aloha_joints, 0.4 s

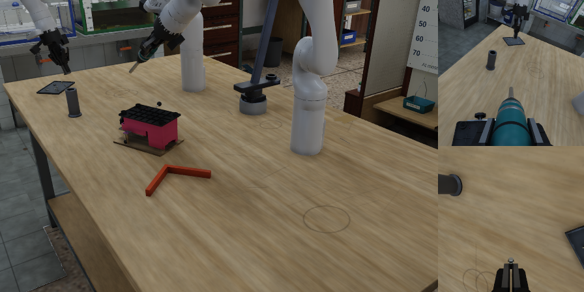R joints -25 49 9 71 -16 80 56, 512 -530 117, -20 31 -93, 27 -89 -35, 2. L joints 2 12 -13 121 -68 49 99, 398 20 293, 10 -78 -62, -91 -32 25, 36. Camera 906 1118 586, -50 -74 -46, -83 56 0
[0.033, 0.213, -0.220, 2.115, -1.195, 0.855, 1.731, 0.43, -0.445, 0.857, 0.163, 1.239, -0.283, 1.403, 0.981, 0.02]

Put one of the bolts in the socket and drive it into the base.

[0.031, 0.213, -0.219, 2.114, -1.194, 0.859, 1.732, 0.31, -0.476, 0.827, 0.018, 1.338, -0.329, 1.490, 1.311, 0.00]
